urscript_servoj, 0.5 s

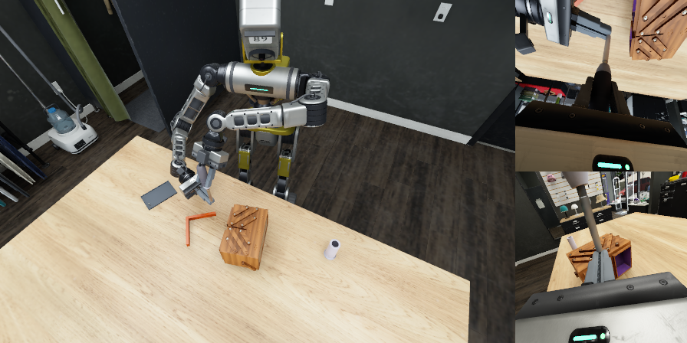R joints 23 35 -30 93 -69 36 -70, 532 -90 196, 50 86 -10, 86 -50 0, 2. L joints 109 5 -98 81 -100 68 -119, 540 -82 333, 53 -18 -83, 33 94 0, 29. Torso joints 426. Base. Camera 969 240 1000, -60 -18 -78, -25 97 -3
servoj([0.4034, 0.6091, -0.5229, 1.6280, -1.1960, 0.6264, -1.2212]) # right
rq_move(249) # right
servoj([1.9060, 0.0815, -1.7178, 1.4090, -1.7430, 1.1920, -2.0725]) # left
rq_move(187) # left
set_torso([0.426])
set_base([0.000, 0.000, 0.0000])

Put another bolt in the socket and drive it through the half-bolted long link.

servoj([0.3886, 0.5907, -0.5078, 1.6070, -1.1748, 0.6404, -1.2674]) # right
rq_move(255) # right
servoj([1.8990, 0.0807, -1.7226, 1.4103, -1.7435, 1.1883, -2.0737]) # left
rq_move(210) # left
set_base([0.000, 0.000, -0.0002])
